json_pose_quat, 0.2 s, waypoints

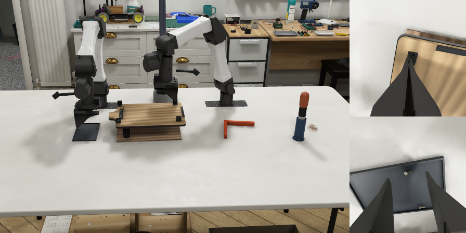R 301 -366 36, 3 -2 -100, -100 1 -3, 46. L 237 47 109, -1 -1 -100, 100 4 -1, 0. Camera 1876 -40 835, -90 5 -44, 5 100 0
{"right": {"position": [0.301, -0.366, 0.036], "rotation": [0.002, -0.704, 0.710, -0.018], "gripper": 0.046}, "left": {"position": [0.237, 0.047, 0.109], "rotation": [0.000, 0.694, 0.720, -0.006], "gripper": 0.000}}

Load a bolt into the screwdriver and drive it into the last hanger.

{"right": {"position": [0.305, -0.380, 0.047], "rotation": [0.003, -0.700, 0.714, -0.022], "gripper": 0.060}}
